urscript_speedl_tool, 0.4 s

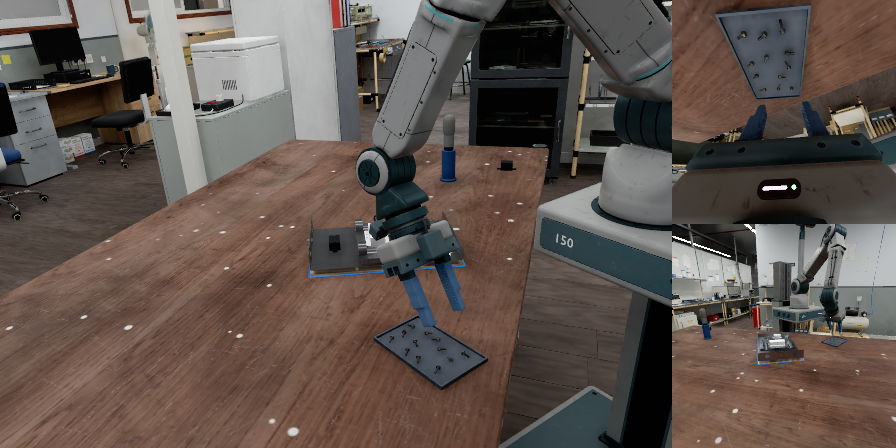R 124 422 627, 30 86 -42, 81 0 59, 51. Base. Camera 497, -3 40 92, 100 7 0

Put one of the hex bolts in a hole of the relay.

speedl(in_tool([-0.009, 0.017, 0.031, 0.00, -0.68, -0.02]), a=5)
rq_move(229)
set_base([0.000, 0.000, 0.000])
